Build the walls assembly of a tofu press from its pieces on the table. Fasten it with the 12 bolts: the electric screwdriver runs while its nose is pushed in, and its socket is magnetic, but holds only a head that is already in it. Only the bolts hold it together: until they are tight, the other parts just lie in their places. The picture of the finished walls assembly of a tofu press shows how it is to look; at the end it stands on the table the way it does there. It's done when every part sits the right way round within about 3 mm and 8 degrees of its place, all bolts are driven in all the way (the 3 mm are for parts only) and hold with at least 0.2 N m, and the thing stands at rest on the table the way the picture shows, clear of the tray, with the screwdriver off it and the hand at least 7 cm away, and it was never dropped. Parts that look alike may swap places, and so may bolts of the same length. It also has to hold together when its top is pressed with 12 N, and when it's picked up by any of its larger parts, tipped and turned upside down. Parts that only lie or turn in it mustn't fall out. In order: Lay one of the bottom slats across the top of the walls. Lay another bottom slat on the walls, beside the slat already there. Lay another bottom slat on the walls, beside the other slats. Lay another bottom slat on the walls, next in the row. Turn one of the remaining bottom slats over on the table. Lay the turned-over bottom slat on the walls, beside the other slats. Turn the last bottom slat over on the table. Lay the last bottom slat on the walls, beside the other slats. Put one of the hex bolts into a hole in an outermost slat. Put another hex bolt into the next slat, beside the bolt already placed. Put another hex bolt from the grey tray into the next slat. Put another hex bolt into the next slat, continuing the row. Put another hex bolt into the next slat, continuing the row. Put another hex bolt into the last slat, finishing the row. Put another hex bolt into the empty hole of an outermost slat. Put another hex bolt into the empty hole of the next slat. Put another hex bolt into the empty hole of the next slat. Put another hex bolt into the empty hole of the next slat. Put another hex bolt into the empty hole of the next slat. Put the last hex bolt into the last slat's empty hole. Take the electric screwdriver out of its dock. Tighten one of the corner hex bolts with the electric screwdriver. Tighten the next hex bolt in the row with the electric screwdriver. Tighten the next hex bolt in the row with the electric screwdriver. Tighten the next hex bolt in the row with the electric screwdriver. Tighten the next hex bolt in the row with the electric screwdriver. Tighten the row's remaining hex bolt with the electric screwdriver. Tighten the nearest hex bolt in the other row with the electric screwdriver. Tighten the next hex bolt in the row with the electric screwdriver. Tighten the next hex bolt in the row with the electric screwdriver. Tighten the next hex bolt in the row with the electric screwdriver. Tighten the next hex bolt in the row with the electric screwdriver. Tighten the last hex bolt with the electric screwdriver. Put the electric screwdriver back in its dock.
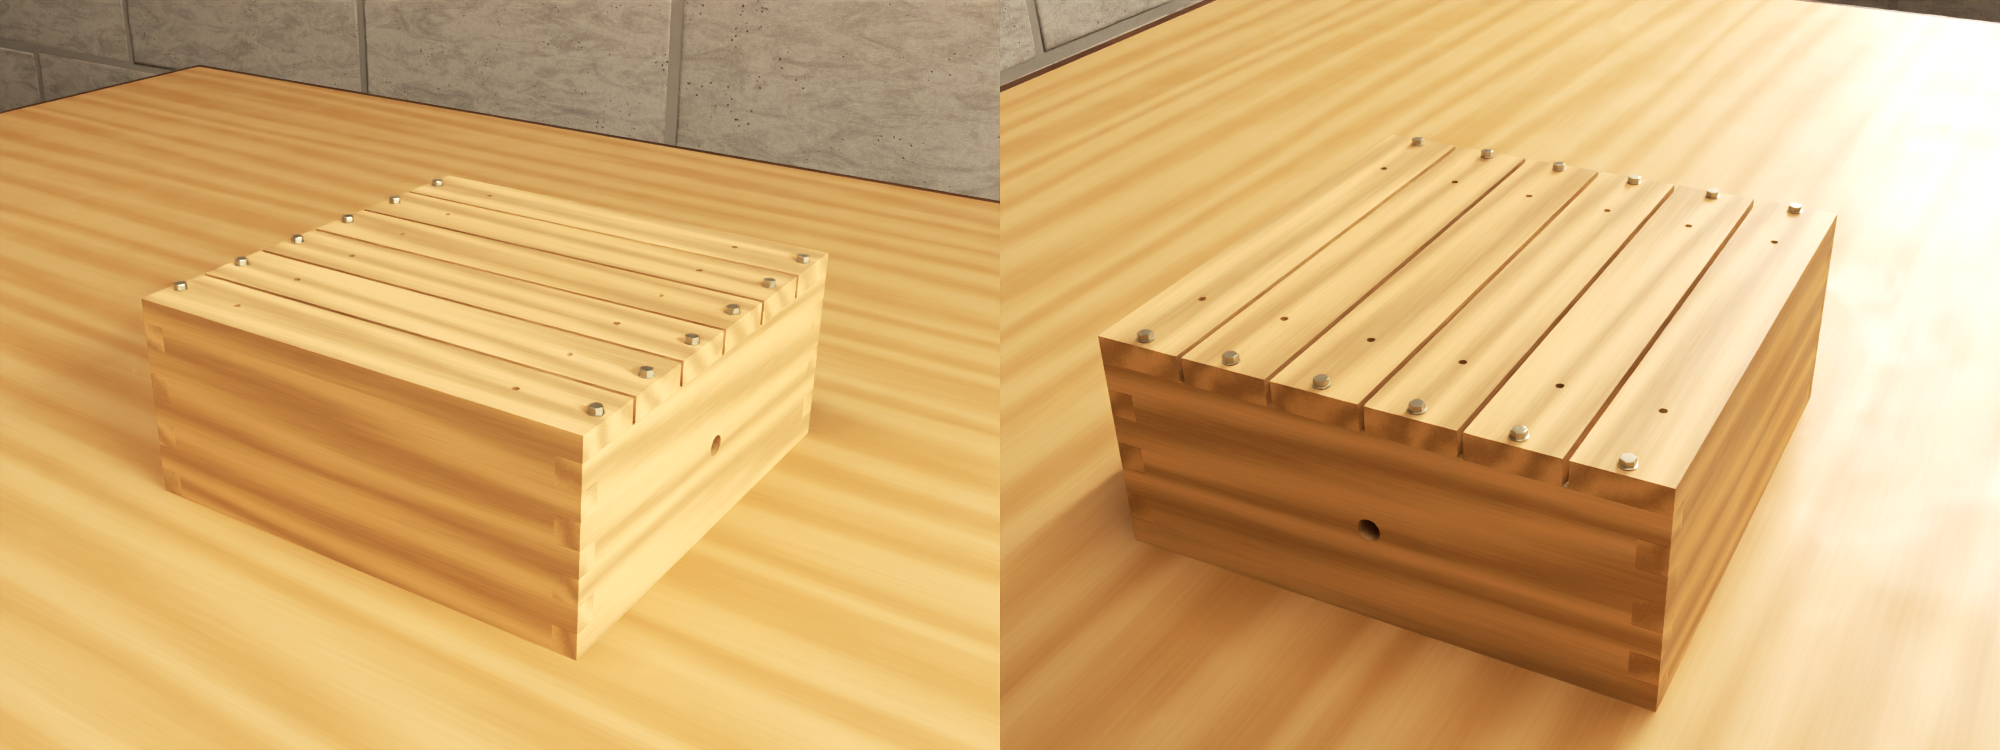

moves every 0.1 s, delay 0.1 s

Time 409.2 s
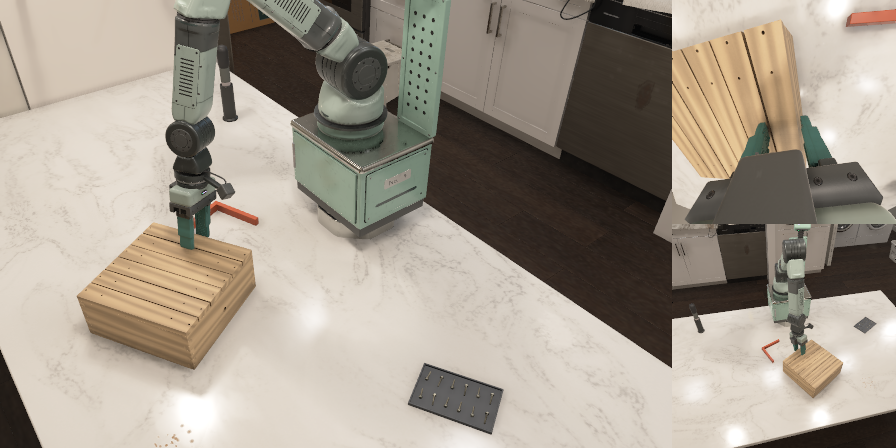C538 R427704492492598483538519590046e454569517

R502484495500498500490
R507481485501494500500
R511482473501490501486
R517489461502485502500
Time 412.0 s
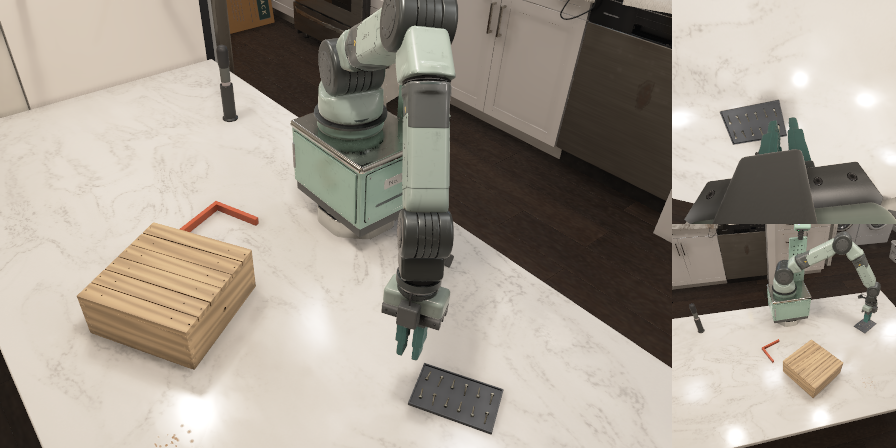C538 R535702413497599489408501539015e535588476

R520545498499494501500
R509545499500497500495
R505536499
R502525499
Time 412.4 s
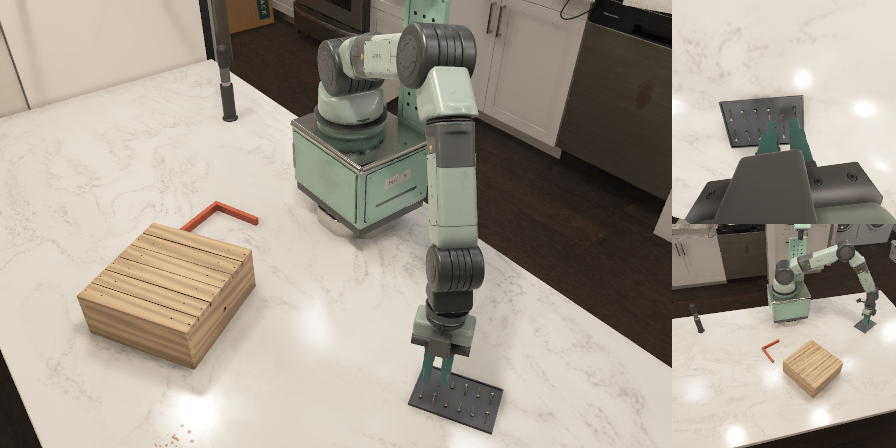C538 R542717412496599489405500532017e539598472

R502515499499500500500
R500507500
hold
hold
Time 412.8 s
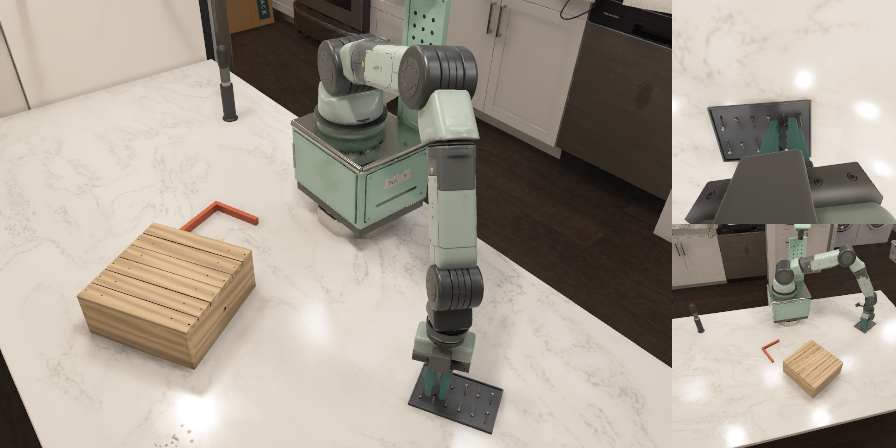C538 R543725411496599489405500532013e540604470

hold
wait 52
R500502500
R500504500
R500506500
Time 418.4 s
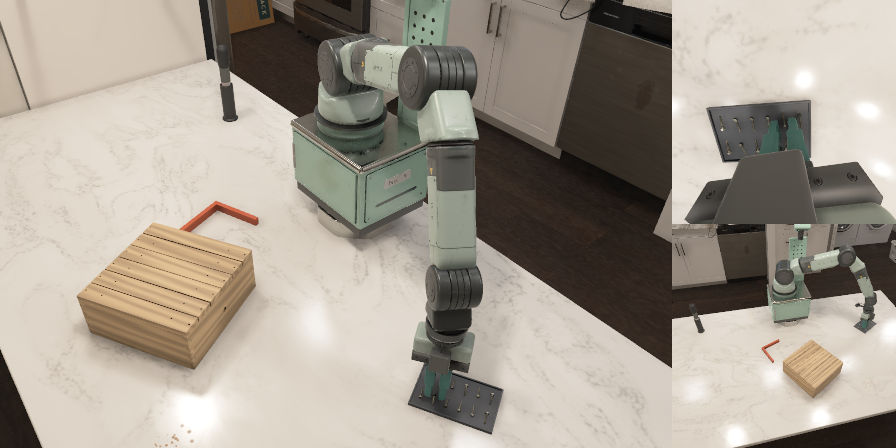C538 R543726411496599488405500532013e540605470

R500506500
R500505500
R500503500
R500502500
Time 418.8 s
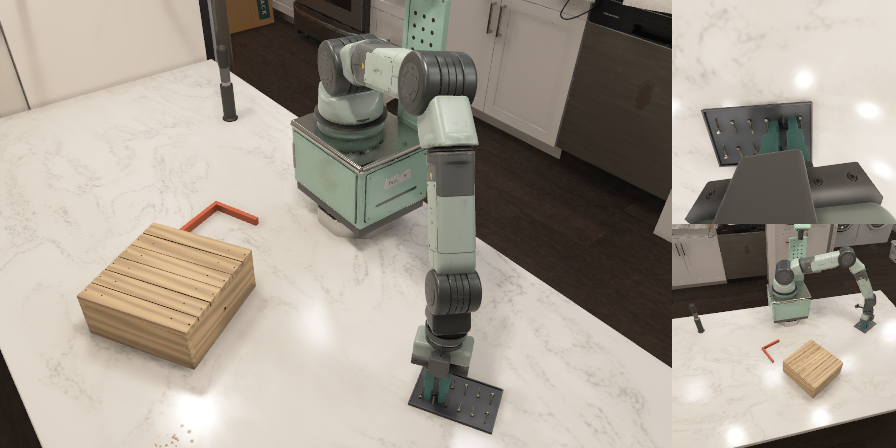C538 R543728411496599489405500532013e540606469

R500502500
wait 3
R500502500500500500487
hold
hold
R500501500
hold
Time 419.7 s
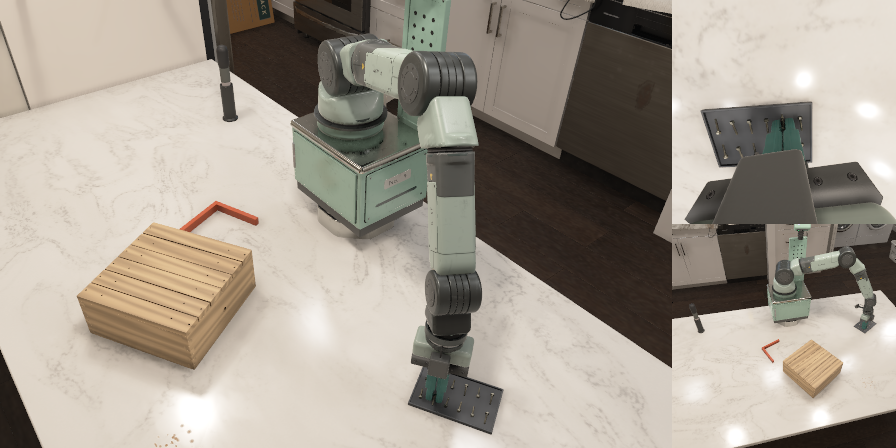C538 R543728411496599489405500532006e540606469

hold
R500502500
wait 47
R499500500
R496494500501501499500
R490488499502504497500
R481486496503507494500
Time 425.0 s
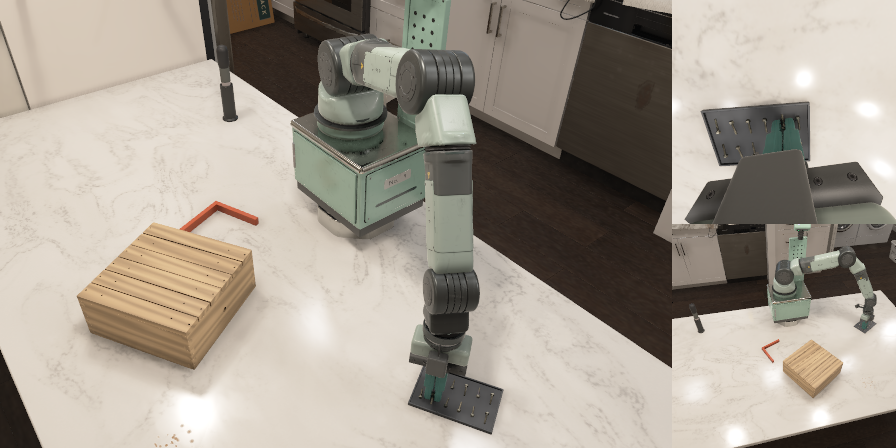C538 R541725411498599490406502534006e537604469

R473487495505510492500
R466487495506513490500
R463487496507514489500
R463487498507514489500
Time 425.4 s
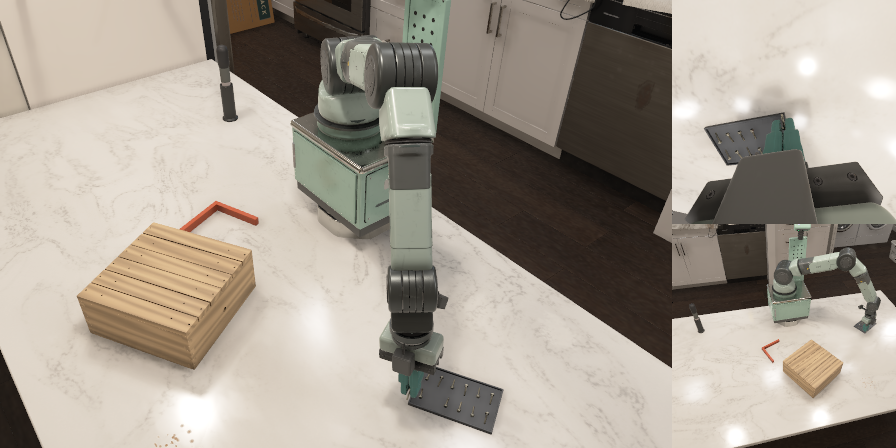C538 R528720410510599497414510550006e520601466

R463487499507514489500
R464487499506514489500
R463488499506515489500
R464489500506514489500
